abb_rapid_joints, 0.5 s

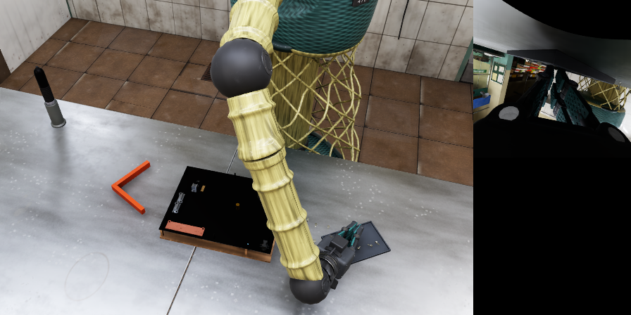R joints 96 40 21 74 18 -82 31, 667 -324 793, -37 88 -29, -92 -39 0, 7. Torso joints 700. Base. Camera 1094 -893 1762, -60 33 -73, 48 88 0
MoveAbsJ [95.9,40.1,21.4,74.2,17.5,-82.4,31.3], vmax, fine, tool0;
g_MoveTo 6.7;
Set_torso [700.5];
Set_base [0.0,0.0,0.0];

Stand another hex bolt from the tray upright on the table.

MoveAbsJ [97.6,40.5,20.9,75.5,17.3,-82.3,31.9], vmax, fine, tool0;
g_MoveTo 7.8;
Set_base [-0.1,0.0,0.0];
